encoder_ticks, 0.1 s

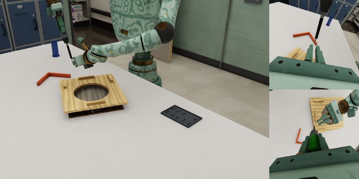R joints 81 37 -77 101 118 -94 112, 470 -97 1036, -1 35 -94, 36 87 33, 30. L joints 53 30 -75 78 135 -49 111, 471 -4 895, 0 -90 -44, -100 0 1, 10. Torso joints 380. Base. Camera 1167 1095 1402, -63 -63 -46, -71 71 0
2971,2471,1176,3200,3390,976,3317,30,2650,2385,1197,2932,3589,1495,3305,10,380,0,0,2048

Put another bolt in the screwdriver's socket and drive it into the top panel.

2973,2472,1175,3204,3390,976,3320,16,2649,2387,1197,2936,3588,1497,3305,10,380,5,32,2109
